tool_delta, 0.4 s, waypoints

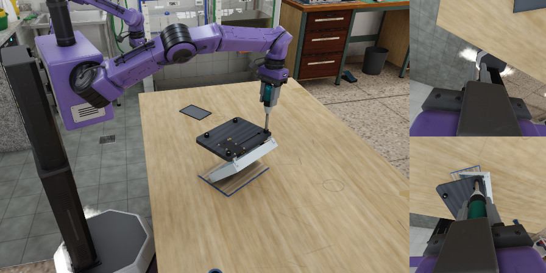R 218 522 1030, -6 100 -6, 65 0 -76, 35. L -332 564 1551, 0 100 0, 51 0 -86, 10. Base. Camera 827, -1 55 84, 100 1 0

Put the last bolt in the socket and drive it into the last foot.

R501503500501500500465 L500500500 B500500500
